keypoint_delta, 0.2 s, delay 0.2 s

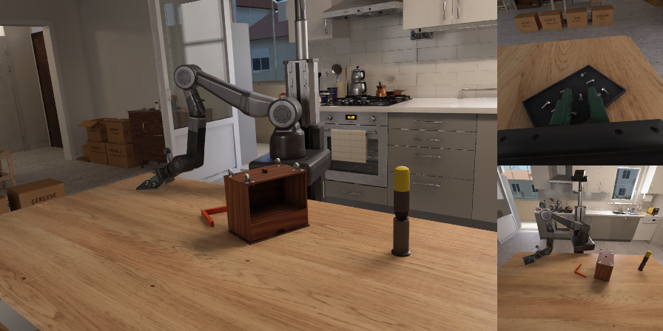R -465 472 1869, -71 41 58, 63 0 77, 22. Base. Camera 503, -2 23 97, 100 7 0

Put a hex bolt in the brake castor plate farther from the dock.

R498501502506501506495501493 B500500500
